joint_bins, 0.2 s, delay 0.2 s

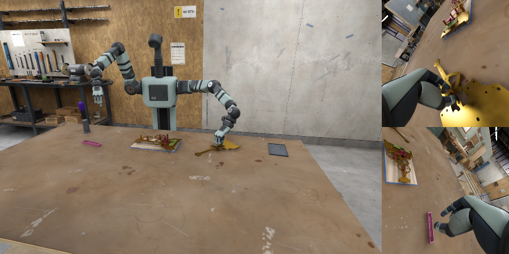R joints 170 7 -24 116 -24 -23 -30, 471 -291 222, -1 -1 -100, 94 34 -1, 9, tips 13 24 104, 13 54 105, 6 37 62, -8 34 55. L joints 107 43 17 47 -14 -57 -79, 593 424 19, -1 2 -100, -60 80 2, 9, tips 13 -24 104, 13 -54 105, 5 -37 62, -9 -34 55. Torso joints 597. Base. Camera 1691 290 526, -94 -3 -34, -3 100 0

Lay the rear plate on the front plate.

128 128 128 128 128 128 128 26 128 128 128 128 128 128 128 128 128 128 128 128 128 128 128 128 128 128 128 13 128 125 128 128 131 128 128 128 128 128 128 128 128 128 128 128
